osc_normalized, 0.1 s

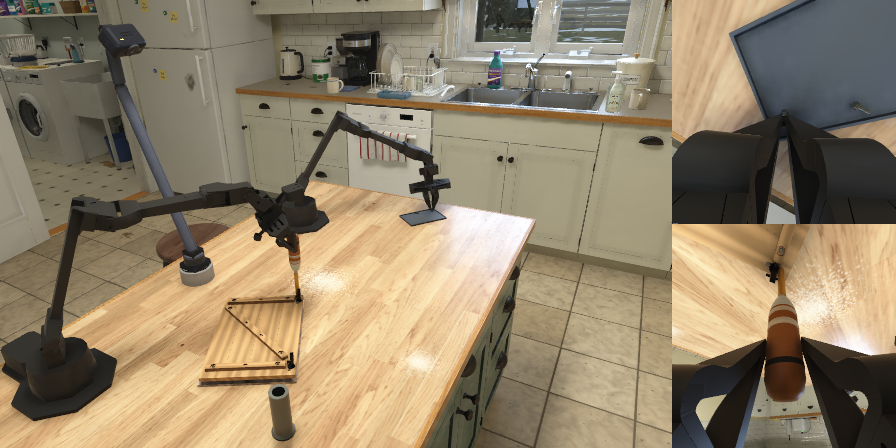R 362 24 189, 26 43 -86, -85 53 0, 31. L 469 762 16, 11 5 -99, -86 -49 -12, 2. Camera 1051 -849 784, -48 76 -44, 86 51 -5

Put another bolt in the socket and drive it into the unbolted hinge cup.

[0.000, 0.000, 0.000, 0.000, 0.000, 0.000, 0.19, 0.000, 0.000, 0.000, 0.000, 0.000, 0.000, 0.97]
